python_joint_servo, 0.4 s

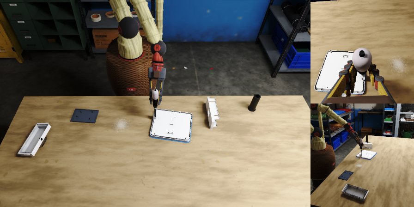R joints -32 -48 87 92 -56 27 82, 499 169 927, 63 -6 -78, -7 -100 2, 29. Torso joints 156. Base. Camera 1373 171 1893, -66 0 -75, 0 100 0
arm.servo_j([-0.557, -0.838, 1.521, 1.606, -0.978, 0.469, 1.429])
arm.gripper.move(0.029)
torso.move(0.156)
base.move(0.000, 0.000, 0.000)

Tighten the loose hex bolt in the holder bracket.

arm.servo_j([-0.558, -0.843, 1.524, 1.607, -0.981, 0.470, 1.434])
arm.gripper.move(0.000)
